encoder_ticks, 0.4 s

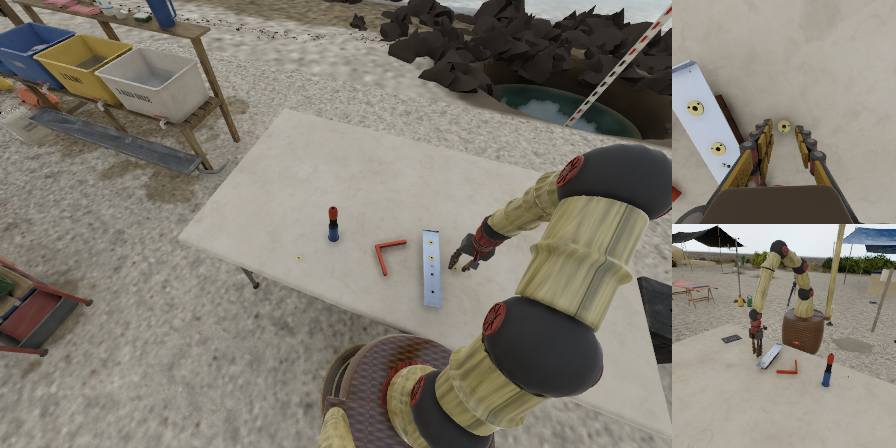R joints 23 27 29 102 -1 22 -5, 494 -202 48, 0 0 -100, -31 -95 0, 36. Torso joints 234. Base. Camera 46 200 952, 52 8 -85, 16 -99 0
2314,2354,2378,3213,2039,2293,1993,36,234,0,0,2048

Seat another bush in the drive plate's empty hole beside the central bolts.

2315,2360,2380,3207,2040,2292,2071,36,234,0,0,2048
